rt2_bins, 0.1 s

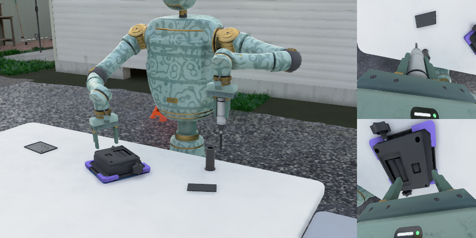R 496 -116 128, -5 3 -100, 88 -47 -6, 77. L 349 347 283, 0 0 -100, 0 -100 0, 34. Base. Camera 1796 984 742, -83 -48 -29, -50 87 -1

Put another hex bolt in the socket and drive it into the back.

0 128 128 128 128 128 128 77 128 128 128 128 128 128 255 128 115 128
